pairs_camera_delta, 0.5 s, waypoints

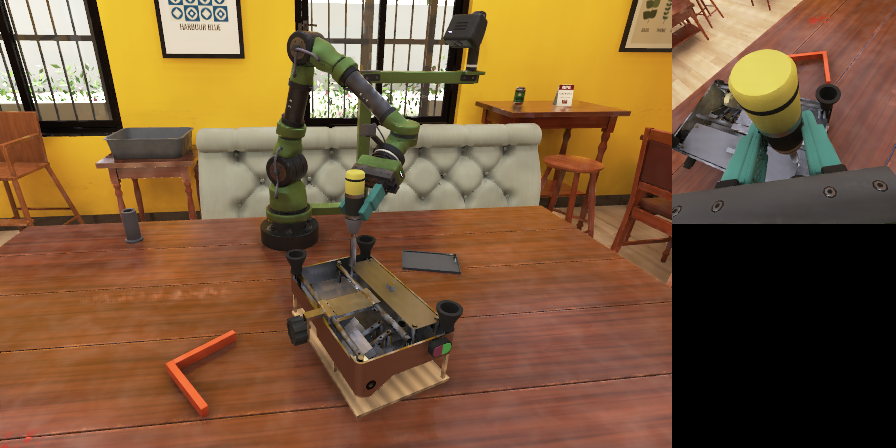R 38 -29 792, -51 78 -37, -79 -25 56, 37. Camera 535, 1 -91 -42

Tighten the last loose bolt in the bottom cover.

position x=-1 y=+3 z=+2 rotation rx=+0.5 ry=+0.1 rz=+0.2 grip=-9
